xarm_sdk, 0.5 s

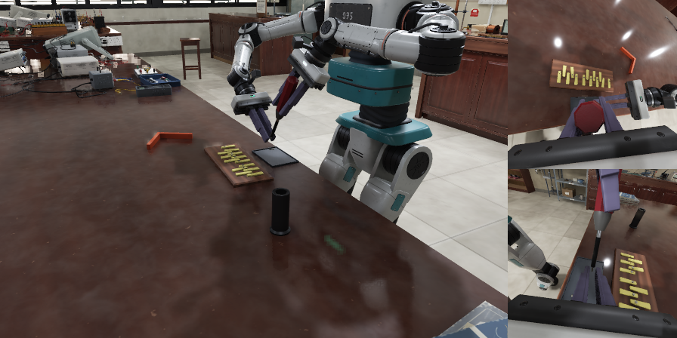R 403 -25 69, -7 78 -62, 100 9 0, 14. L 407 51 187, 36 -42 -83, 8 -88 48, 33. Base. Camera 973 1037 489, -40 -82 -40, -90 44 0
right.set_servo_cartesian([403.2, -25.3, 69.0, 179.8, -51.7, 95.2])
right.set_gripper_position(90)
left.set_servo_cartesian([406.8, 51.0, 187.3, 150.1, -16.6, 14.3])
left.set_gripper_position(222)
base.move(0.0, 0.0, 0.0)

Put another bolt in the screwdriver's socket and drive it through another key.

right.set_servo_cartesian([410.7, -28.5, 74.5, 179.7, -51.7, 95.2])
right.set_gripper_position(71)
left.set_servo_cartesian([419.5, 62.8, 207.4, 153.1, -17.1, 13.3])
left.set_gripper_position(0)
base.move(0.0, 0.1, 0.0)
